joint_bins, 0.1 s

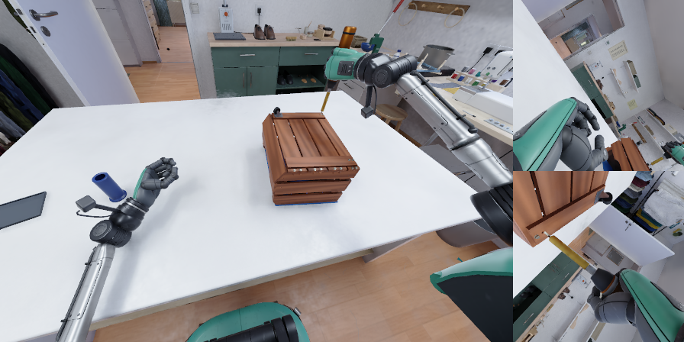R joints 56 62 -28 91 56 -31 -80, 713 -429 1070, 86 -50 -12, 48 87 -15, 0, tips 34 65 102, 20 39 66, 6 38 66, -10 34 62, -22 32 59. L joints 6 13 -4 101 112 -31 2, 548 103 879, 25 -95 20, -97 -26 0, 1, tips 17 -35 107, 18 -59 108, 7 -43 74, -10 -40 66, -21 -39 59. Torso joints 198. Base. Head -14 37. Camera 163 -21 1243, 65 -19 -74, -23 -97 4

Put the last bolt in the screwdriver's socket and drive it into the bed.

128 128 128 128 128 128 128 0 128 128 128 128 128 128 128 128 128 128 128 128 128 128 128 128 128 128 128 128 128 128 3 128 128 128 128 128 128 128 128 128 128 128 128 128 128 128 128 128 128 128 128 128
